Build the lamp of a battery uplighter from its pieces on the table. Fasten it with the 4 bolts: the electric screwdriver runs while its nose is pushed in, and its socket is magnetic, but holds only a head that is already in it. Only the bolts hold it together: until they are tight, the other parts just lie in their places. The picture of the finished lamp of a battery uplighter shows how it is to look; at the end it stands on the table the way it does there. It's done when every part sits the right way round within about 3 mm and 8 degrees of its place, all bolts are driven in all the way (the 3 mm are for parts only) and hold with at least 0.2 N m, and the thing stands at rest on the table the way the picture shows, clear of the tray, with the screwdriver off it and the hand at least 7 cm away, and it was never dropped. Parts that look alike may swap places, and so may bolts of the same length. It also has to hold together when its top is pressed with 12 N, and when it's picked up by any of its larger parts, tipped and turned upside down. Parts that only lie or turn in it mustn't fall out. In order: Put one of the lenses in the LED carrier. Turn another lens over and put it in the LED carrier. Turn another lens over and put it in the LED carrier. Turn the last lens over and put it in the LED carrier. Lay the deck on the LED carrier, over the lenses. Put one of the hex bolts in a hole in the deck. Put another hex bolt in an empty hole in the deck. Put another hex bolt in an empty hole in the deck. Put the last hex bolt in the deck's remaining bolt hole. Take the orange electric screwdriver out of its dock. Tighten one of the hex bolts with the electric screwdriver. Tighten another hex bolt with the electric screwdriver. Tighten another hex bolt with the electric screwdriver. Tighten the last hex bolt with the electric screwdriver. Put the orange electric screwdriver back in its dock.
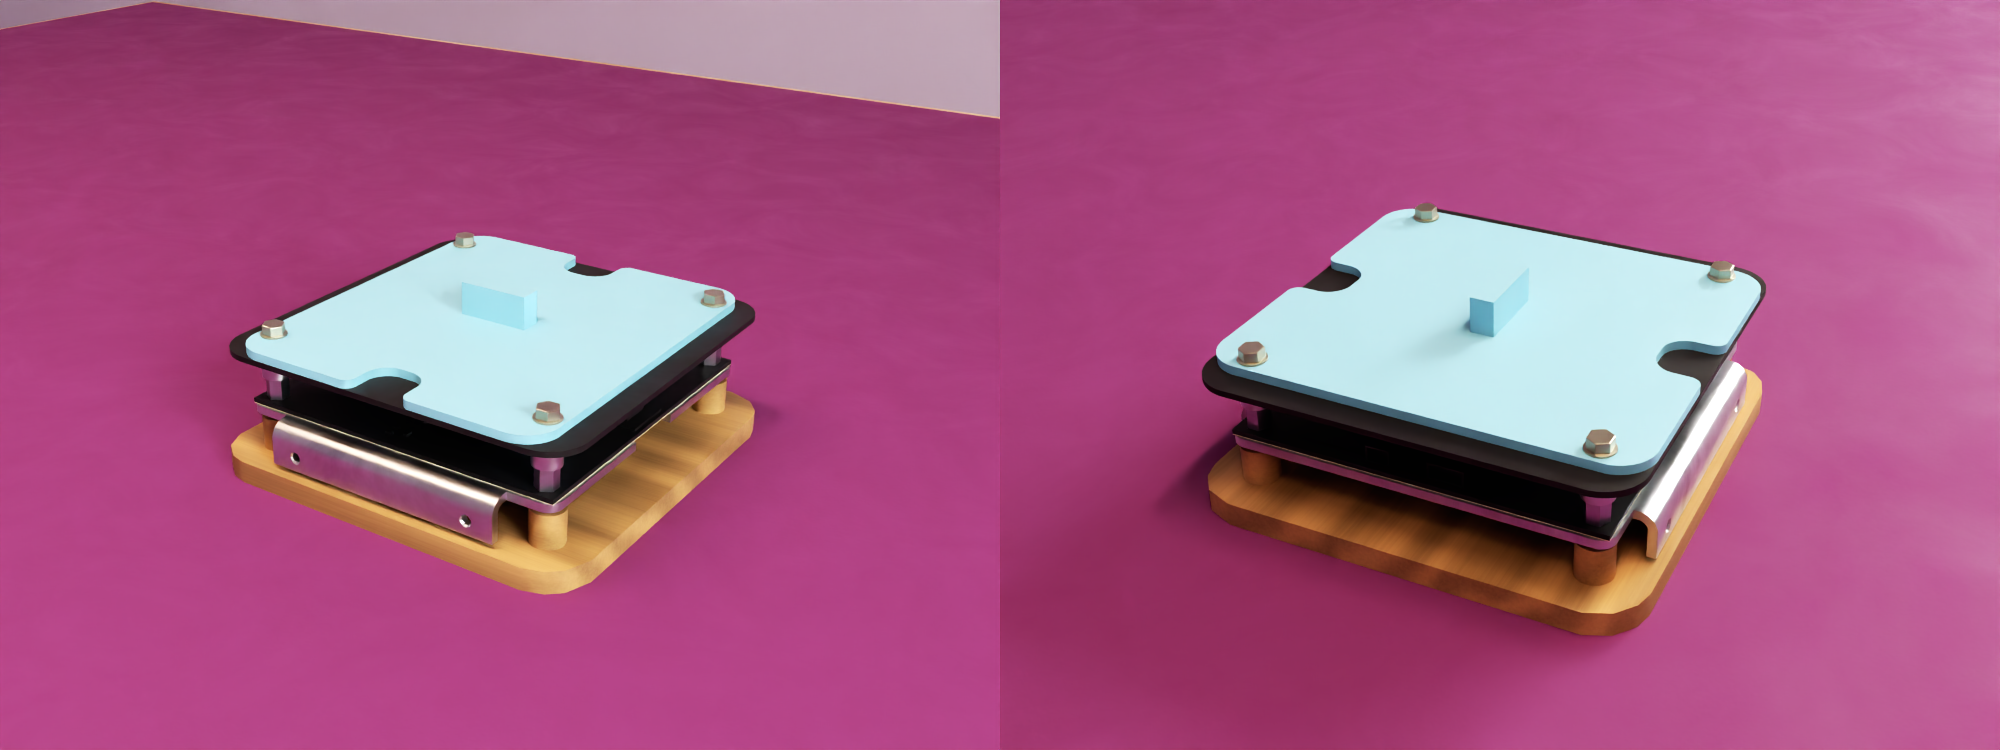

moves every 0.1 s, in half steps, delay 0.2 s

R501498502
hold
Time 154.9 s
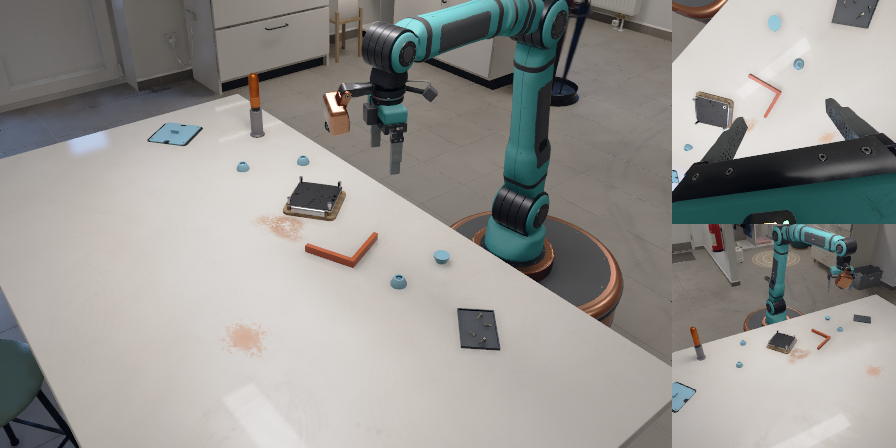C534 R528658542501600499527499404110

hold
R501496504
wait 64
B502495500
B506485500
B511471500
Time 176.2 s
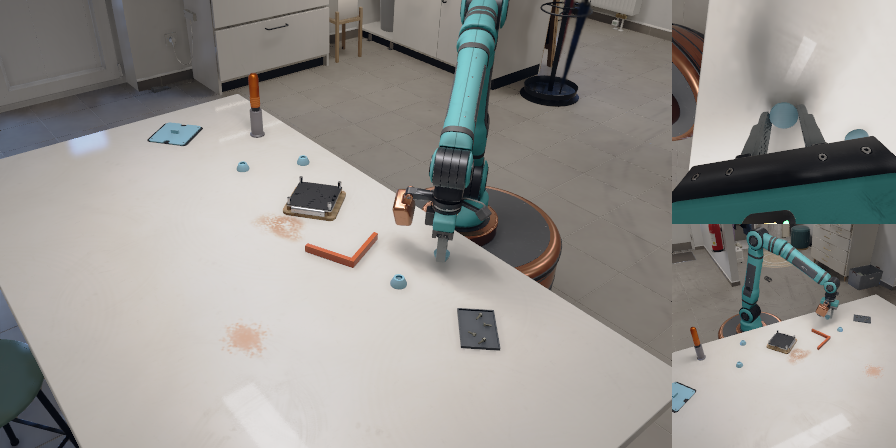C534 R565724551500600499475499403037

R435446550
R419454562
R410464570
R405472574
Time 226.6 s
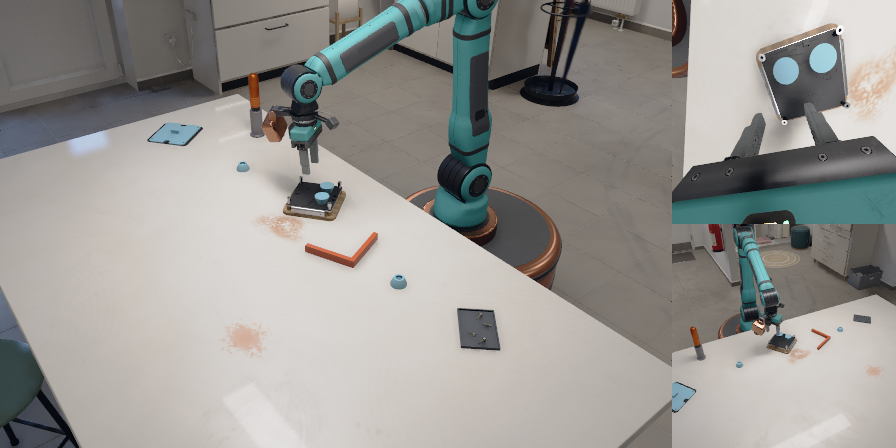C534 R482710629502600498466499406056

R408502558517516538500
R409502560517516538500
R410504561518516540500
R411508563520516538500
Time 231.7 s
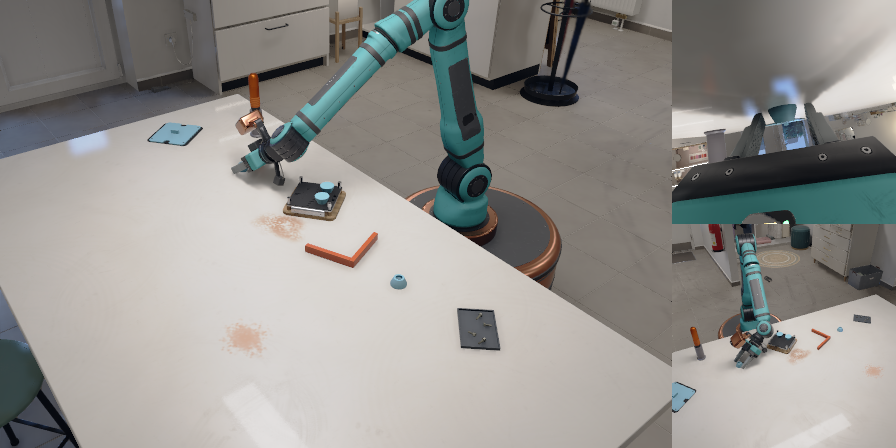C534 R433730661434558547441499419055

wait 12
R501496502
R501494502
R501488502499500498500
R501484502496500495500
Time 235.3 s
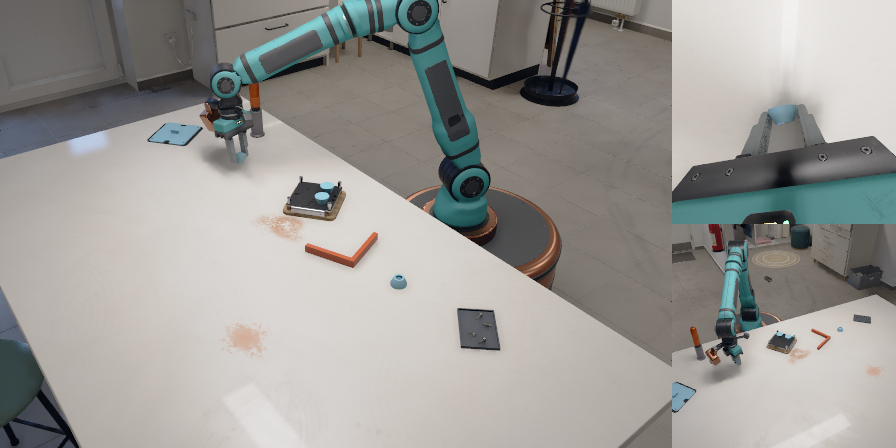C534 R432723662514598488440499420037

R501506502477500467500
R503508500478500471500
R503508497483500477500
R502506499489500484500
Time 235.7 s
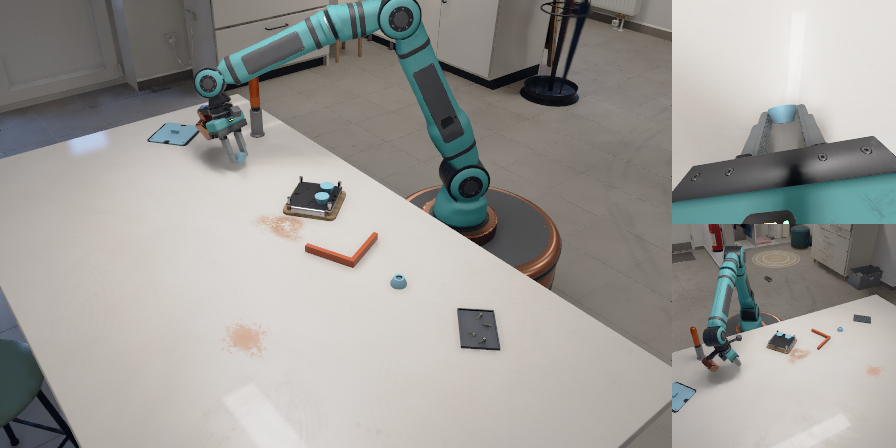C534 R432724662533591474440499420037

R502504499494500490500
hold
hold
hold
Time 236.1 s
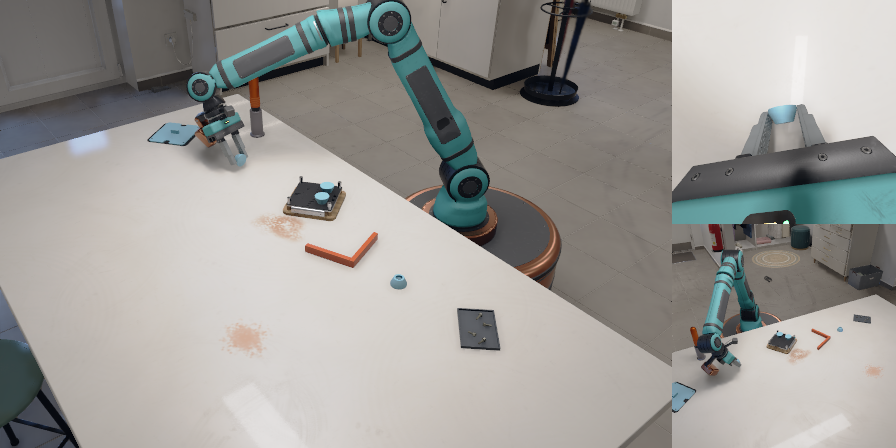C534 R432726662540586469440499420037

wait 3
R503500500
R503502500
R503504500
R502504499
R502504499
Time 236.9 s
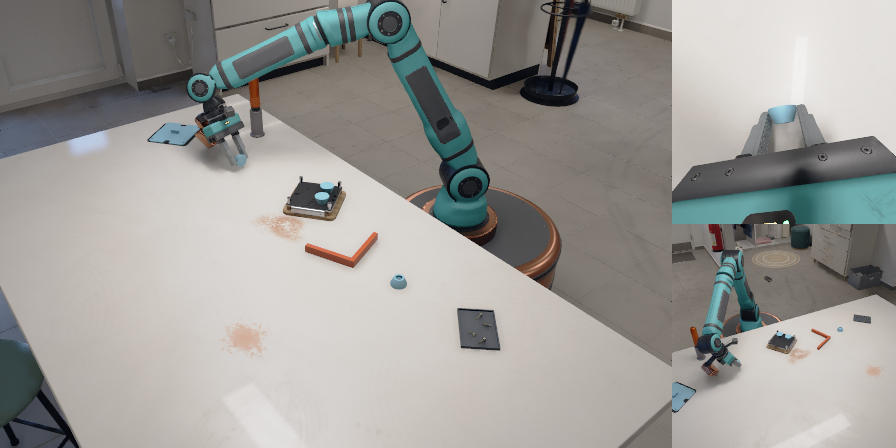C534 R432726662540586469440499420037

R502504499
R503506500
R503506500
R502504499
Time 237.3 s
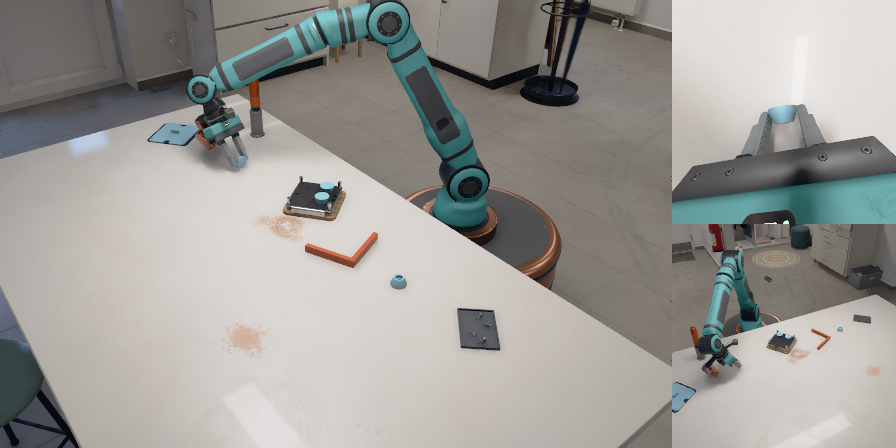C534 R432727662540586469440499420037

R502498499
hold
hold
hold
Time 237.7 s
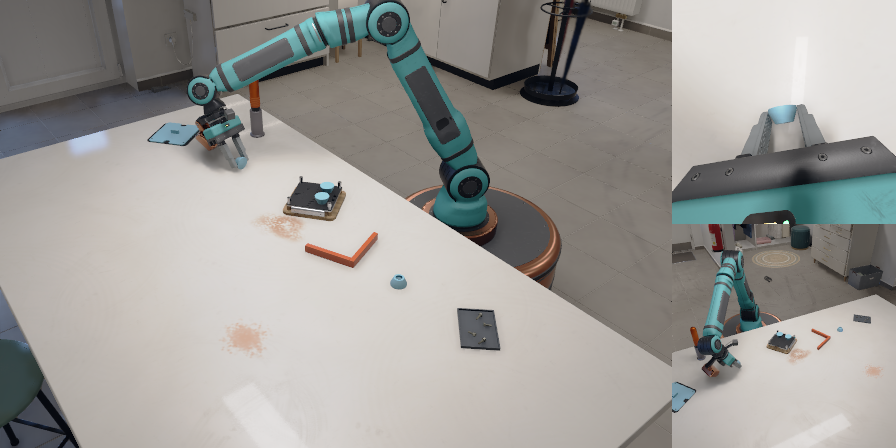C534 R432728662540586469440500420037

hold
hold
R503498500500500500509
hold
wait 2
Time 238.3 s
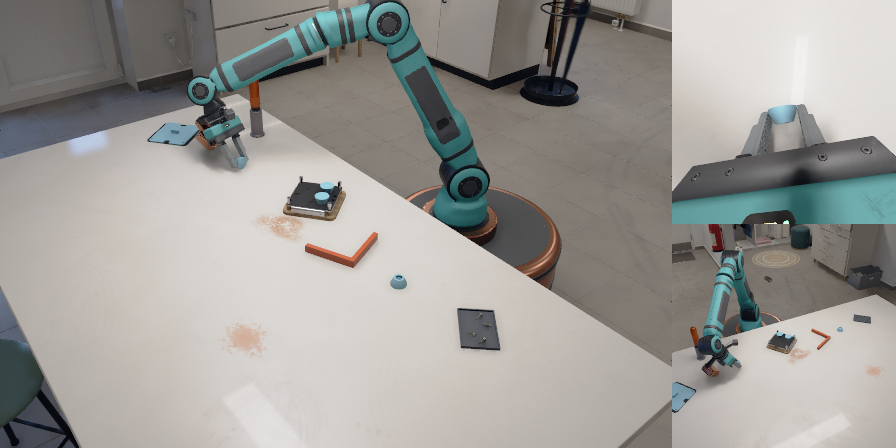C534 R433728662540586469440499420037

R500498500
R498498501
R495498504
R495498504
R494498505
R495500504
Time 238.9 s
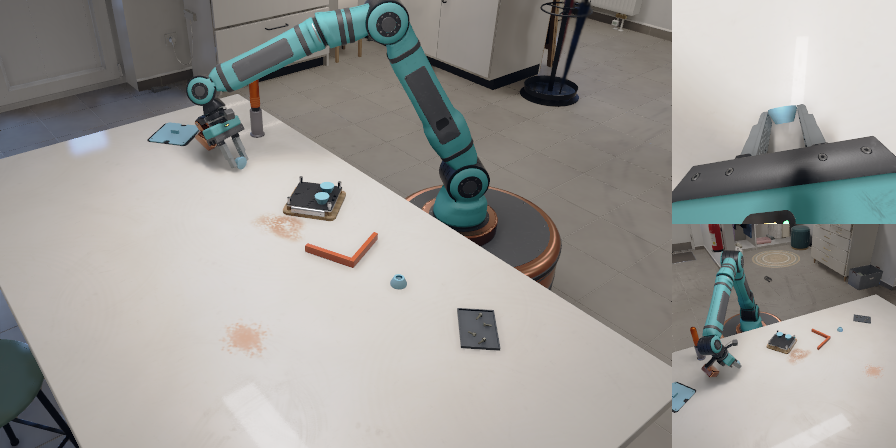C534 R432728662540586469440500420037

R495500504
R495500504
R495500504
hold
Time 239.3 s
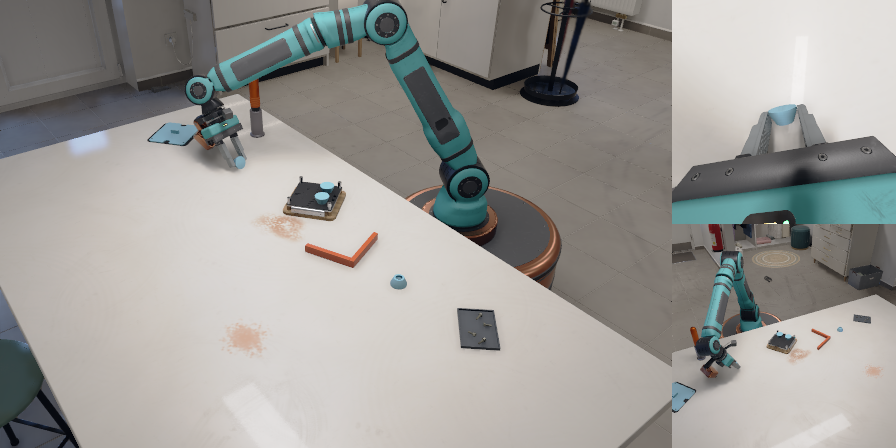C534 R431728663541586469440500420038

hold
hold
hold
hold
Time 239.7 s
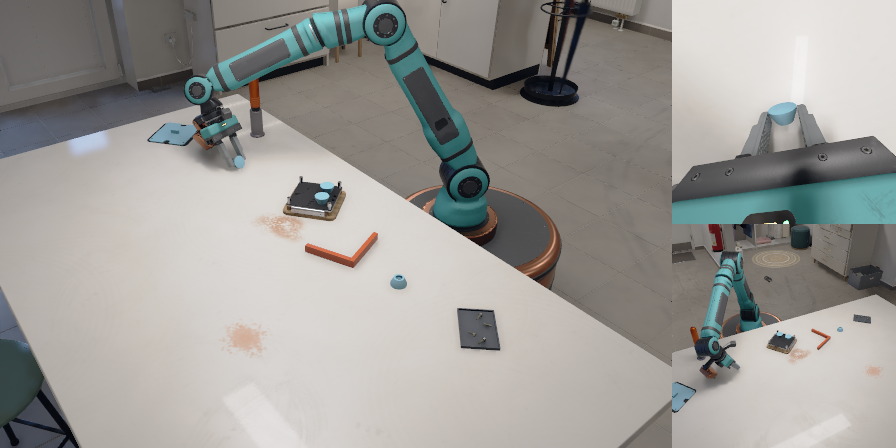C534 R430728664541586469440500420037

R501498502501500502518
hold
hold
hold
hold
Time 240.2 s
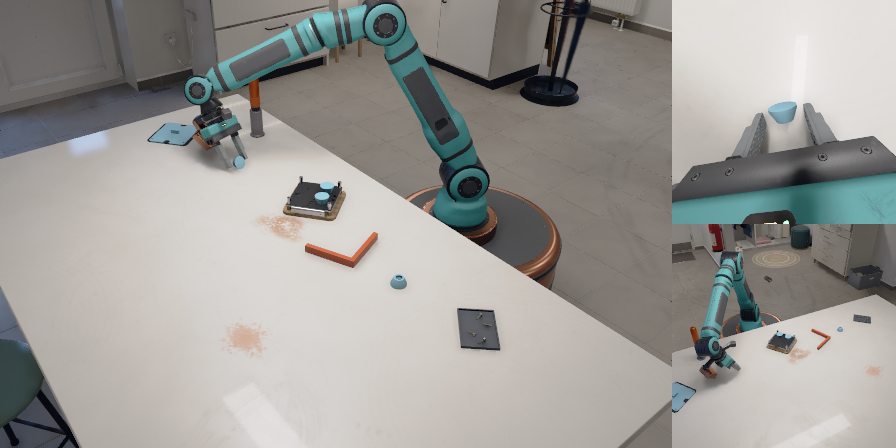C534 R430728664540586469440500420055

R502492499
R502486499
R502478499
R503474500
R503480500
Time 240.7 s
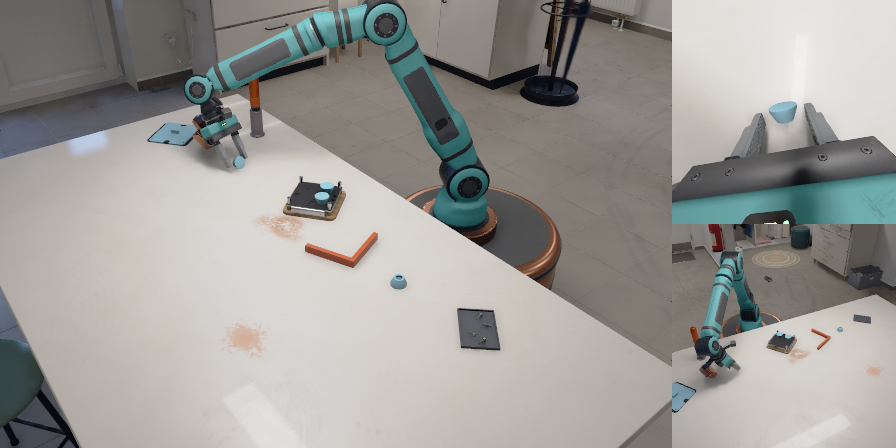C534 R430727664540586469440500420055

R503488500
R502496499
hold
hold
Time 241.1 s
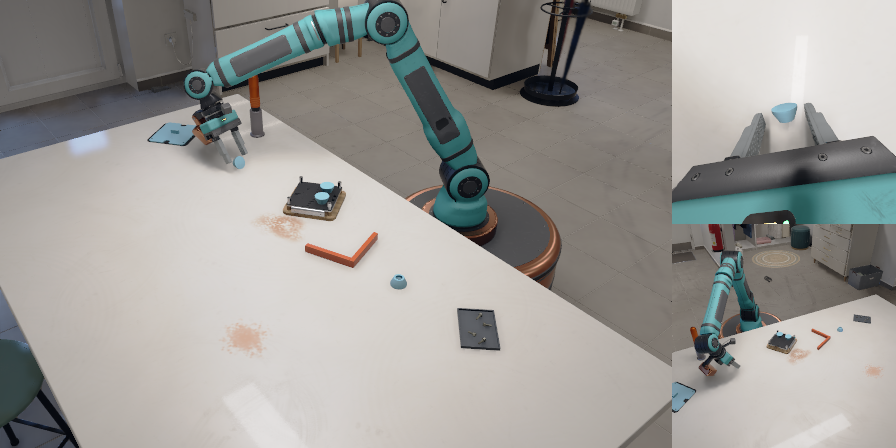C534 R430724664540586469440500420055

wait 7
R502496499501500502500
R502496499504500507500
R503494497510500515500
R506494498517500523500
R506492498520500530500
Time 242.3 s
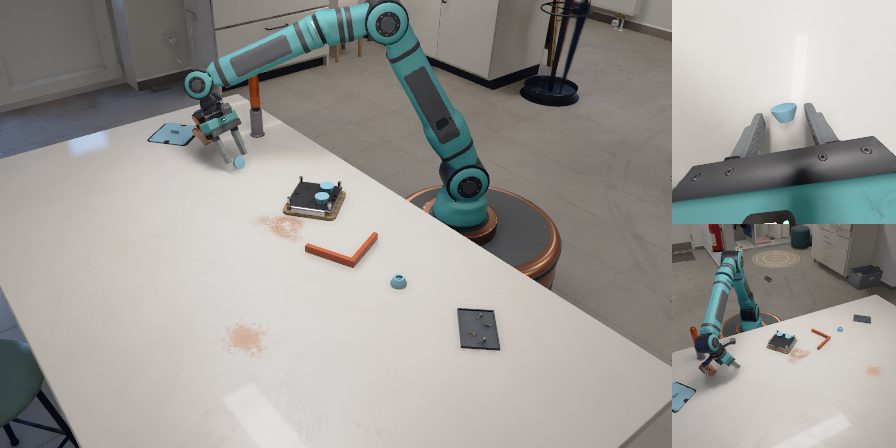C534 R430724664538588471440499420055

R504492499524502534500
R504492499526502536500
R505494496526502536500
R506494495526500536500
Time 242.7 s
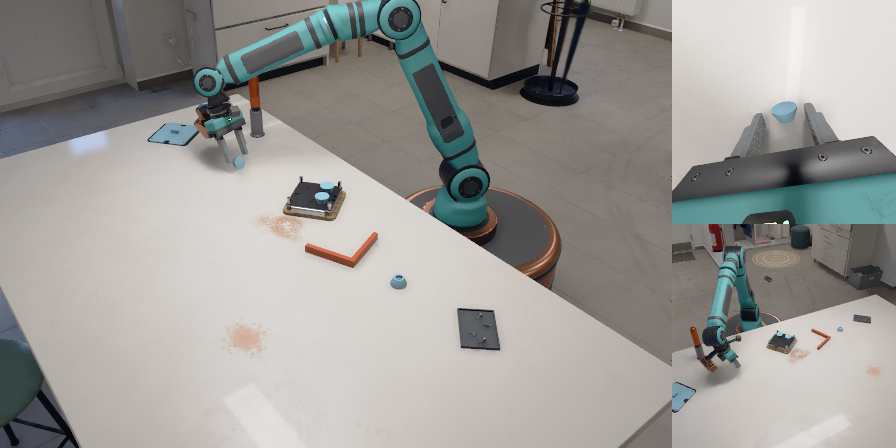C534 R431724663522596482440499420055

R506492495528500536500
R505492496528500536500
R503492497527502538500
R503496500526502536500
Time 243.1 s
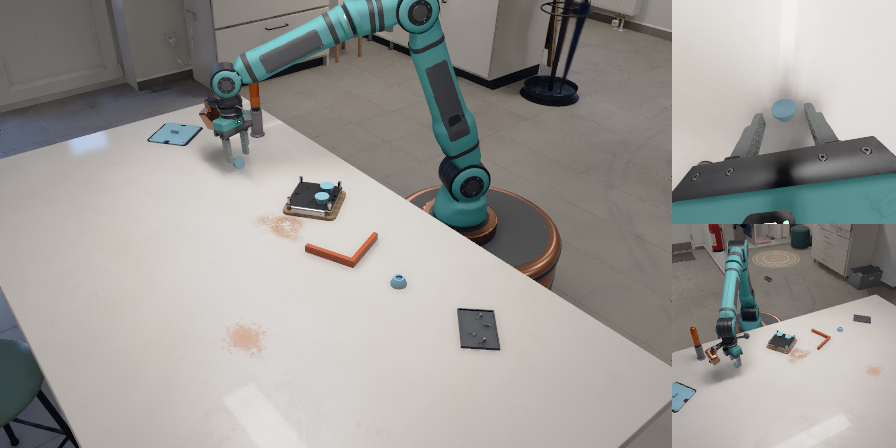C534 R432723662497600501440499420055

R504496499526502536500
R506498498527500535500
R505500496527500535500
R505502496527500535500
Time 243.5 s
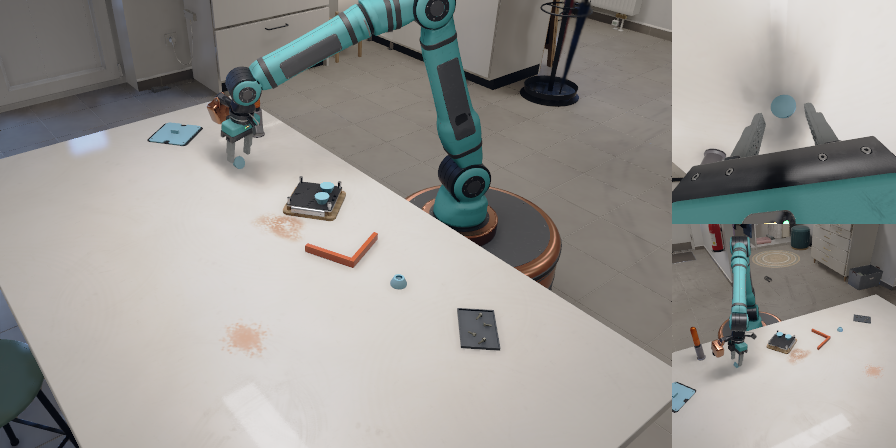C534 R432723662479596515439499421055

R503502497526500536500
R506502498526500536500
R506502498526500536500
R506502498527502535500
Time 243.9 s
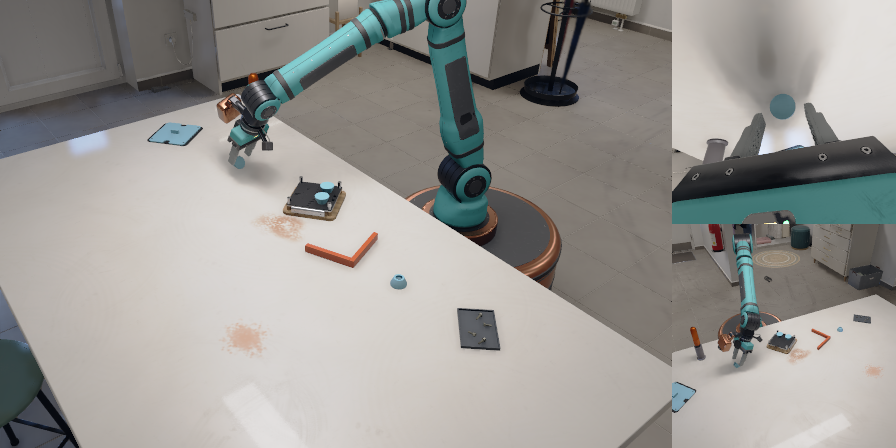C534 R433724661456584532439499421055

R504500499526502533500
R504500499522500529500
R503498500515500521500
R503498500509500513500
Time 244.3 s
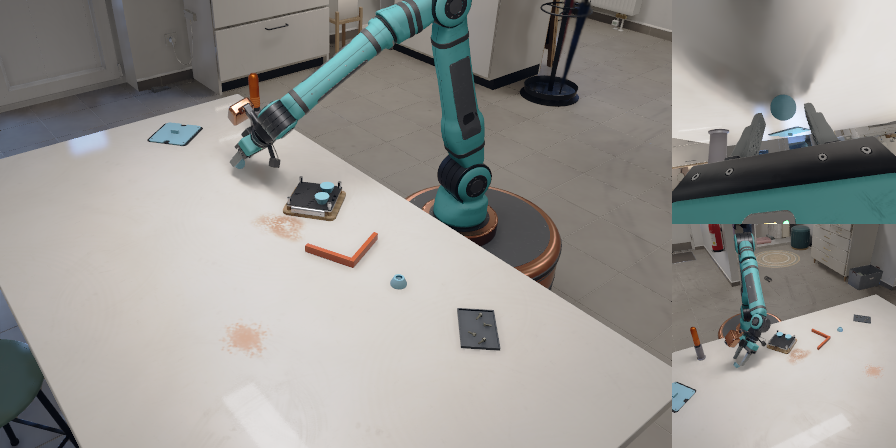C534 R433725661441567545439499421055

hold
hold
hold
hold
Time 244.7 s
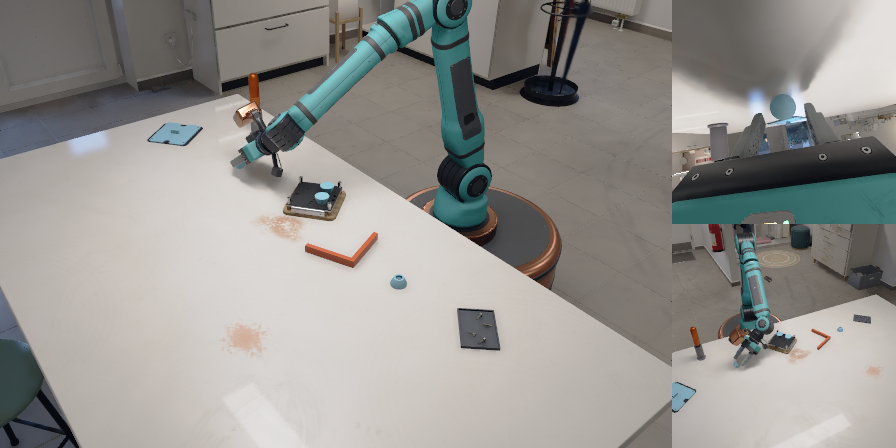C534 R434725661438562548439499421055

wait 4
R501500502
R498504504
R495510507
R489516509
R491516508
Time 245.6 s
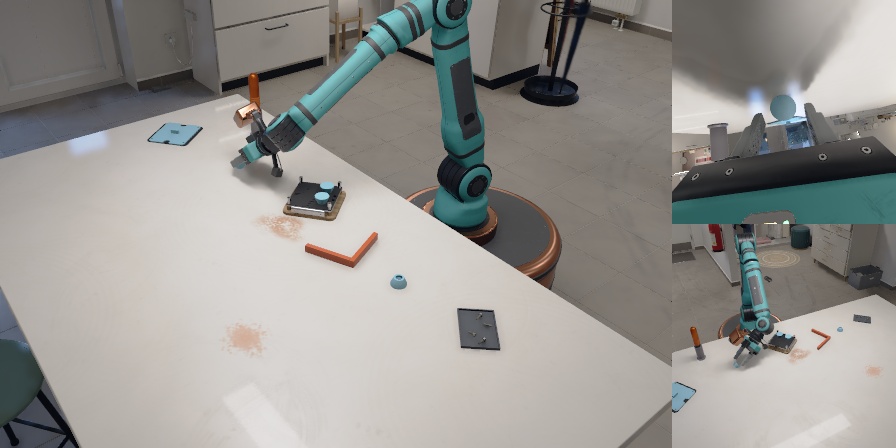C534 R433726661438562548439499421055

R492512507
R498504504
R500500503
R501498502500500500476
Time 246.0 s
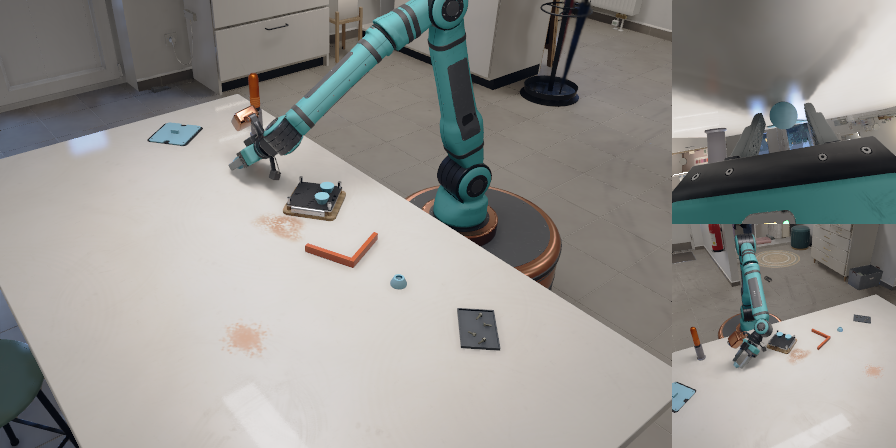C534 R432729662438562548439499421055

hold
hold
hold
hold
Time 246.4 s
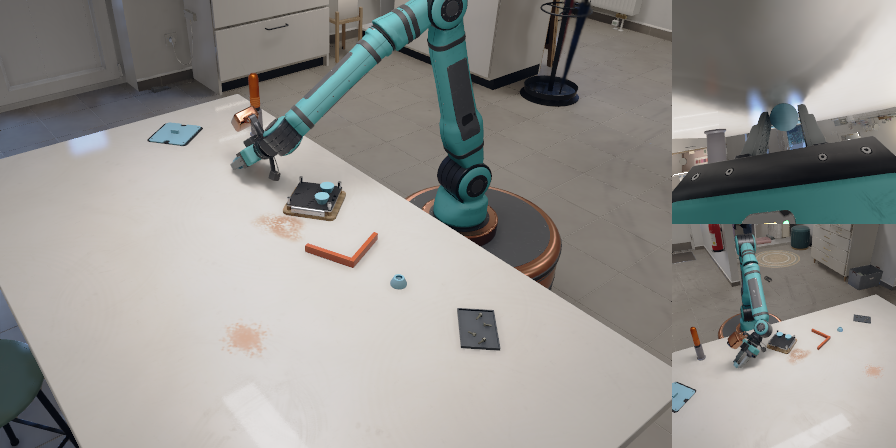C534 R432729662438562548439499421037

R501496502500500500494
hold
hold
R501498502
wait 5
R501492502
R503486500
R503472500
R507462496497498497500
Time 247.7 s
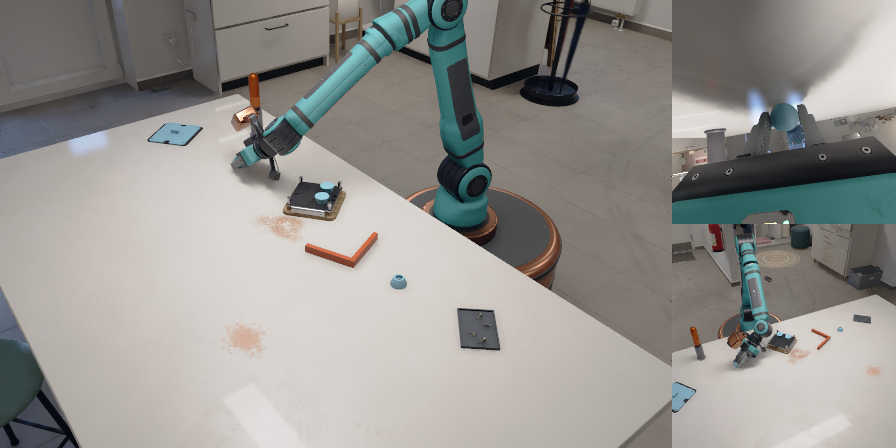C534 R432728662438562548439499421037

R515452490493496492500
R527448479490494488500
R542450469485492479500
R556456460481488472500
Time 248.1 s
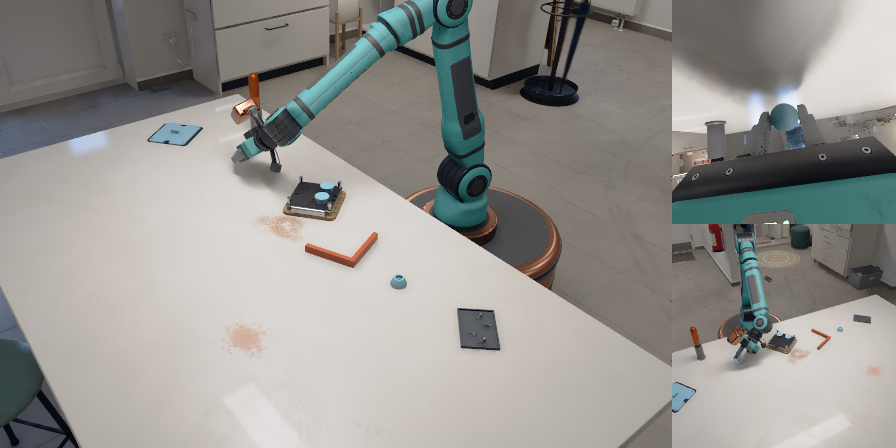C534 R434721661439566544440499420037

R563466454477486467500
R566472448476484466500
R568476447476484463500
R571482447477484461500
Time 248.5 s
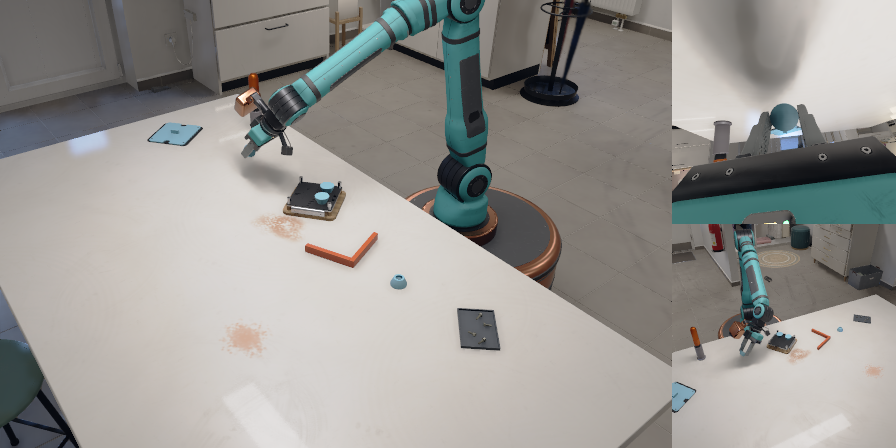C534 R444714653450581531446499416037

R574486448479484460500
R574486448479484460500
R572488449479484460500
R571490450482486460500
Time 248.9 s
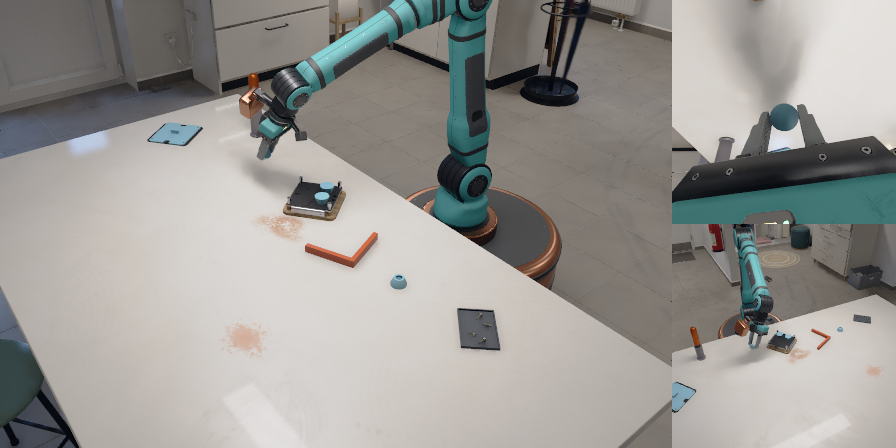C534 R458711642471595513456499410037

R569492449483486459500
R569494449483484459500
R568498450485484458500
R566502451485484458500
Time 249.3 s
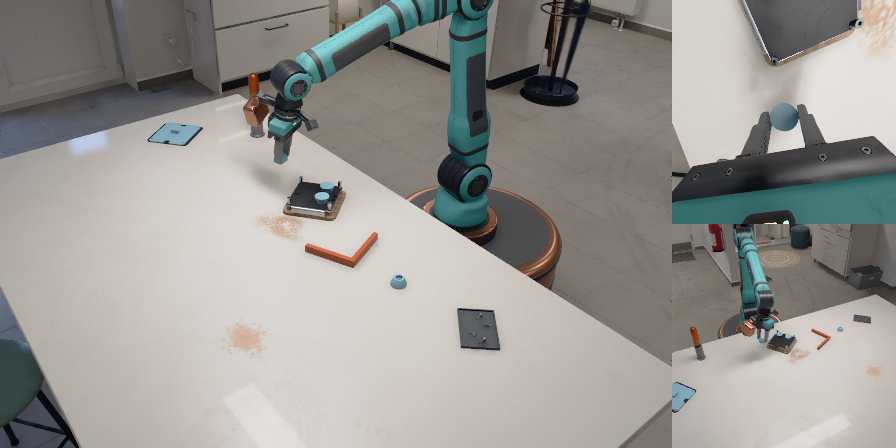C534 R469709634491600503463499407037

R565510453486486459500
R559518458489488462500
R548522467491490471500
R533522477495494478500
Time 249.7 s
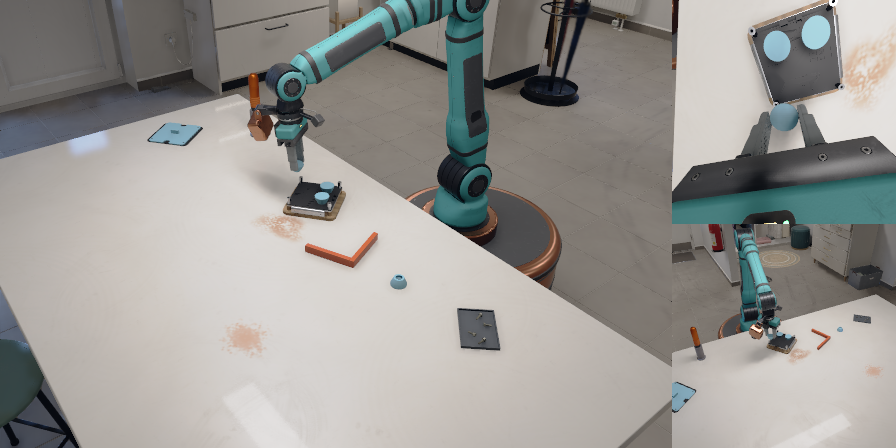C534 R480711625515599494472499404037

R519518489498496489500
R510512497
hold
hold
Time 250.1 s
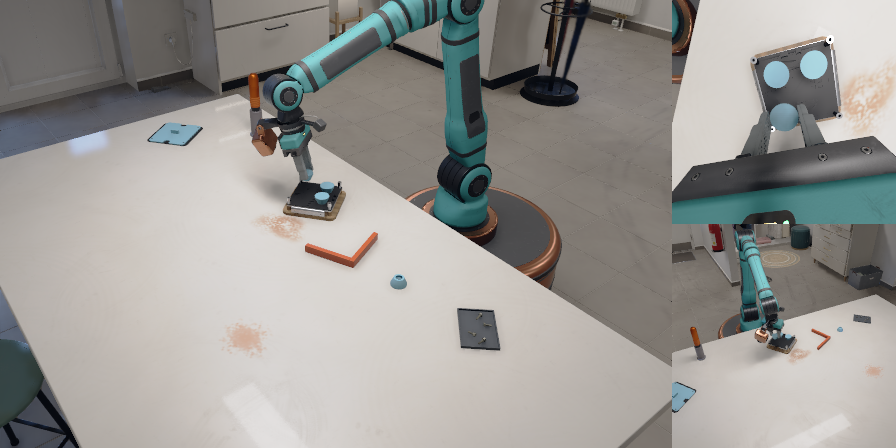C534 R484714622524597493475499403037

R501500502
hold
hold
hold
hold
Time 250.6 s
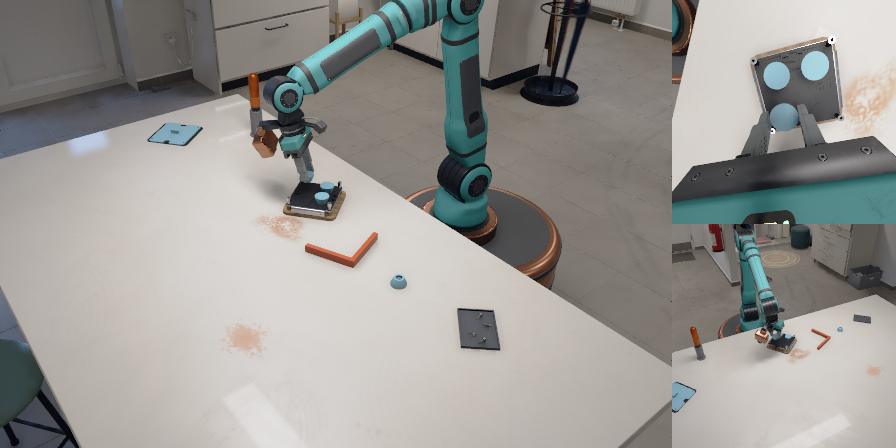C534 R484715622524597493475499403037

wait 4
R501500502
R501504502
R501510502499500498500
R501510502
R501510502
R501510502
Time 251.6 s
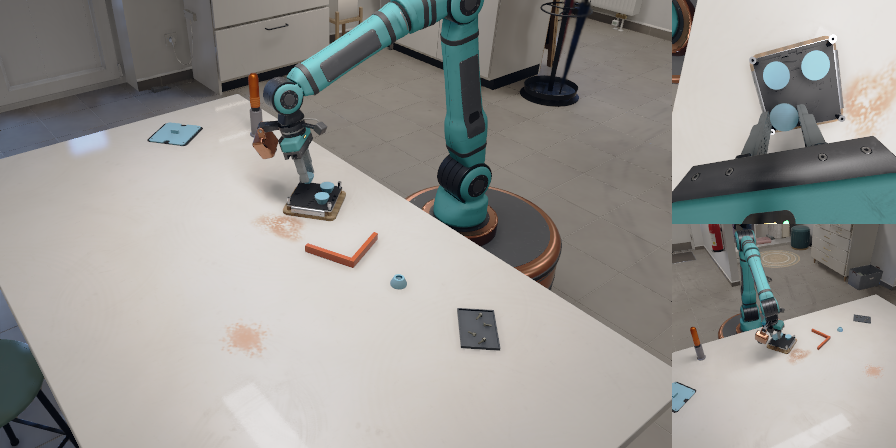C534 R484717622525597493475499403037

R501510502
R501512502
R501510502
R503510503
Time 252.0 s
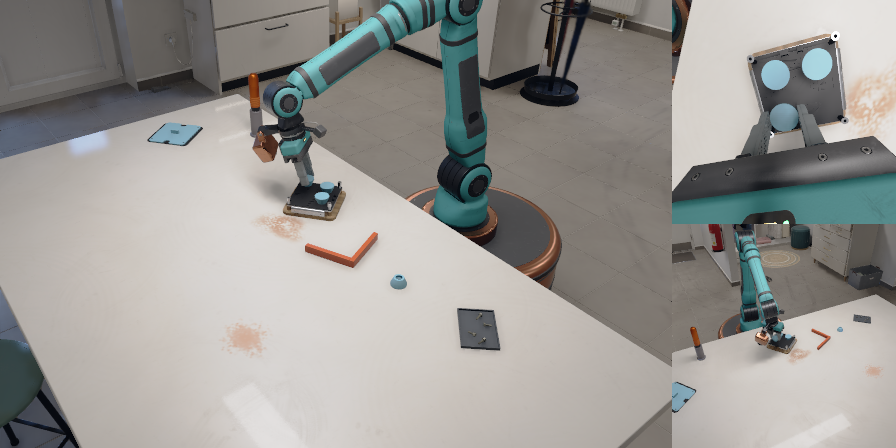C534 R484719622525597493475499403037

R501508502
R501508502
R501506502
R503504500
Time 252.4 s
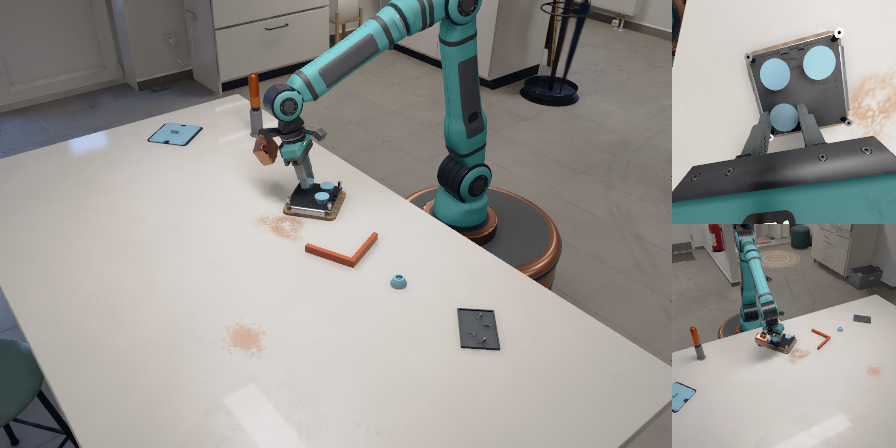C534 R484721622525597493475499403037

R501502502
R501498502
hold
hold
hold
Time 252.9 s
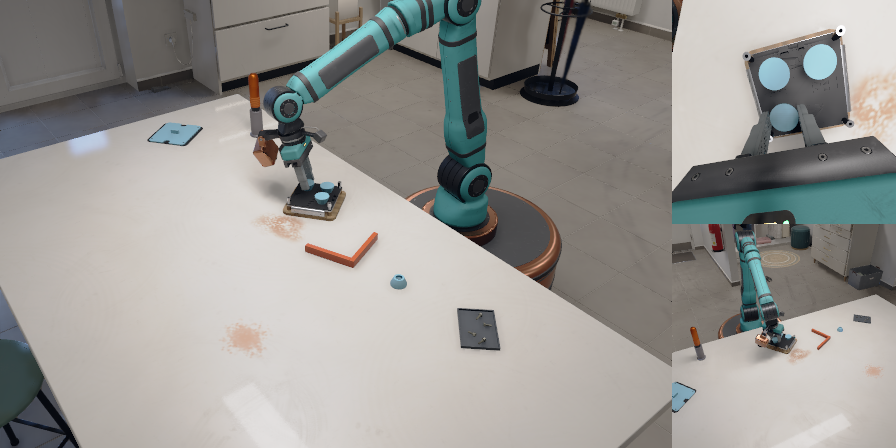C534 R484721622525597493475499403037

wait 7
R503498500
R506498500
hold
hold
hold
hold
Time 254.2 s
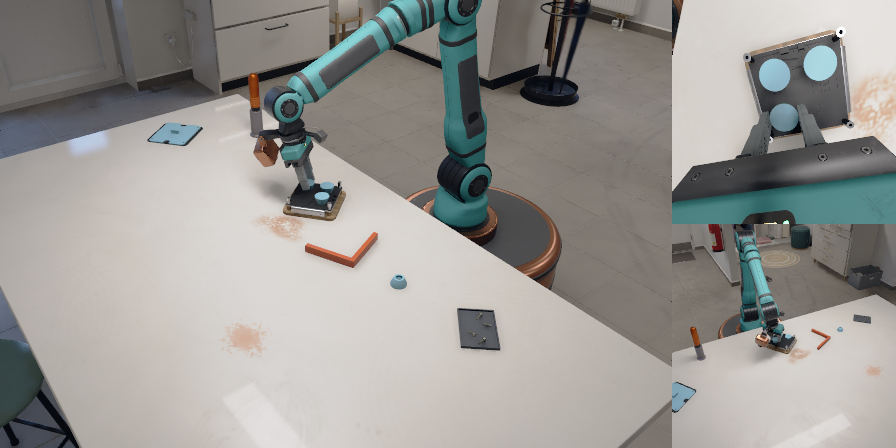C534 R485721622525597493475499403037

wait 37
R501498502500500500515
R501498502500500500506
hold
hold
hold
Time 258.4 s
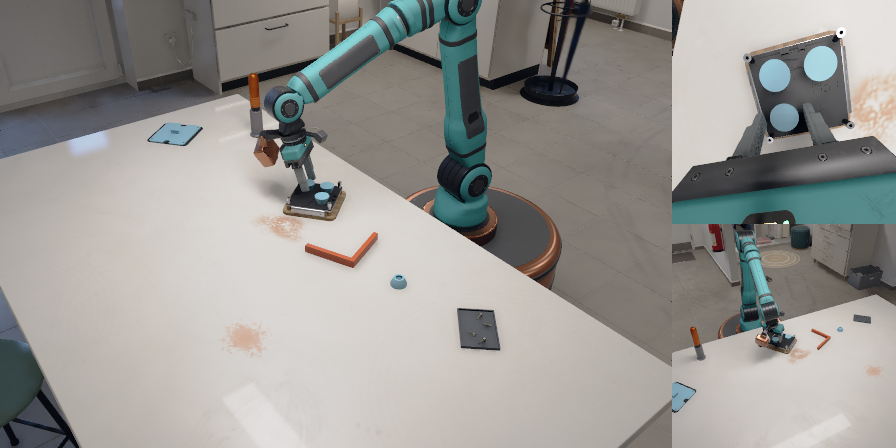C534 R485722622525597493475499403043

R501494502
R500490503
R502478499
R505466496500500503500
R513456484500496506500
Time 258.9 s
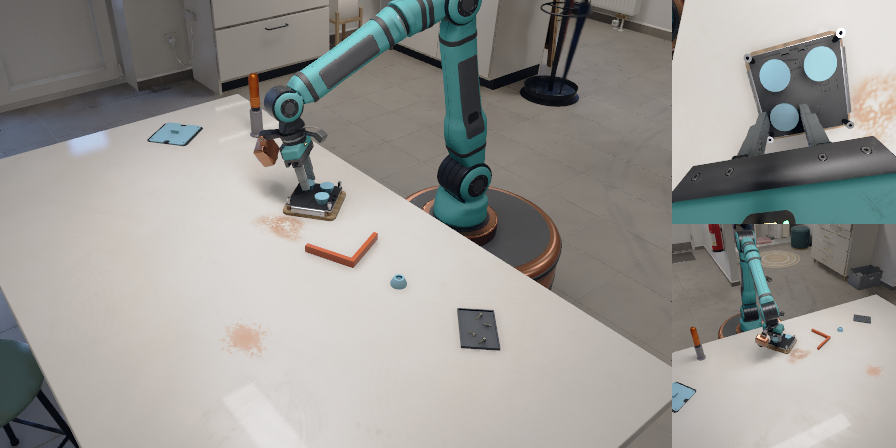C534 R485720622525597493475499403043

R524452469502494511513
R538456443504490517500
R549464421504486523500
R558474405505482527500
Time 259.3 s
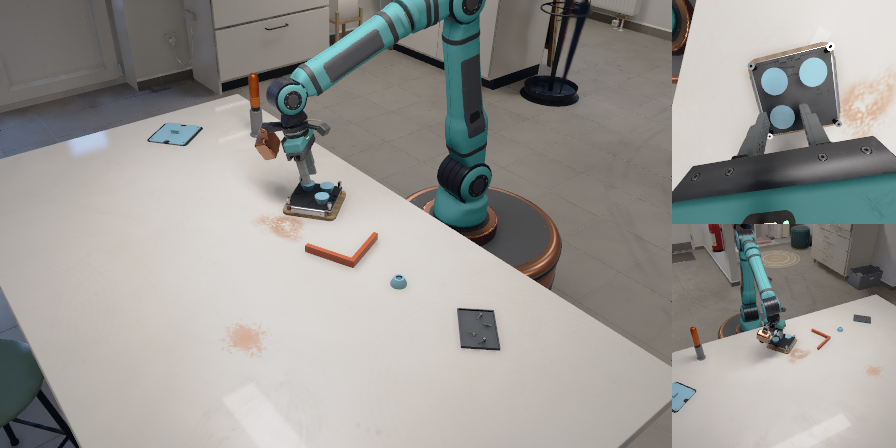C534 R487714618521598494477499403056

R564482400503482529500
R567488397502482530500
R566494399500482531500
R563498396500482531500
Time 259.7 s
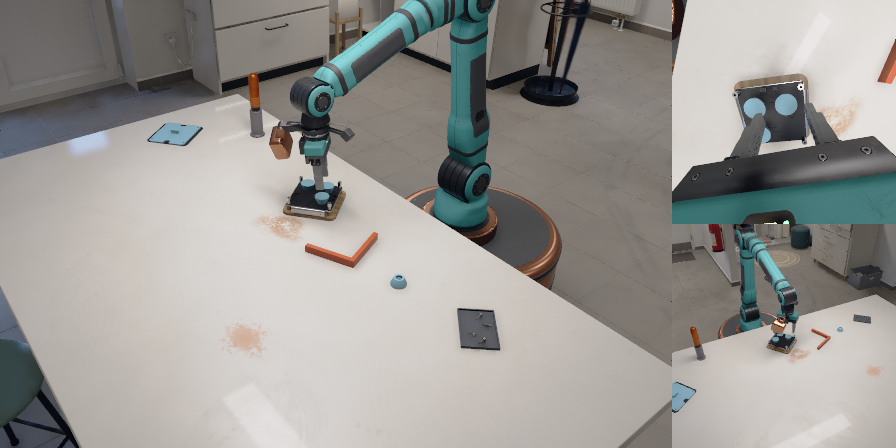C534 R499709599502600499489500401056

R565498394500482531500
R565500394498482531500
R565502394498480531500
R565504397496480530500
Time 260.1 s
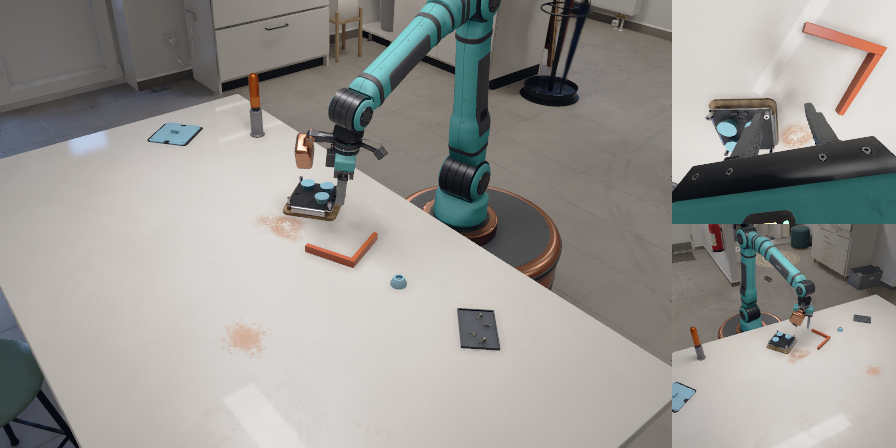C534 R510709580483598500501500400056

R566506399495480531500
R566506399495482531500
R566508399493482532500
R567514397492482531500
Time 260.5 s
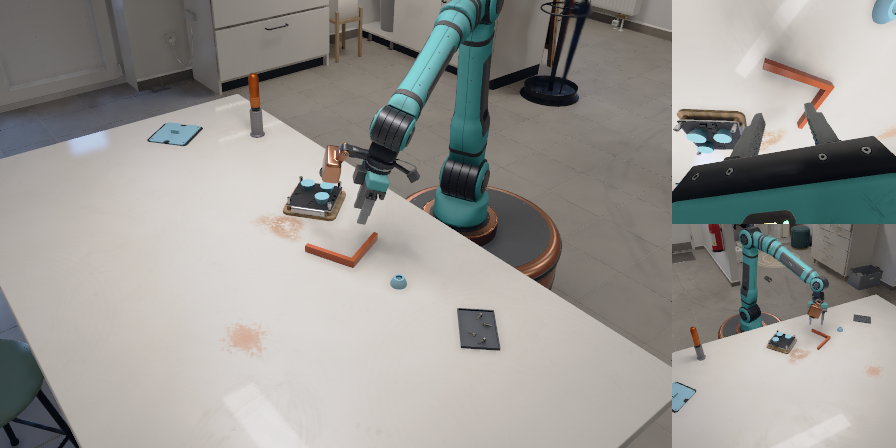C534 R520711563467594496512499401056

R566518399492482531500
R564522406492482528500
R558528411492482525500
R547532428491486521500
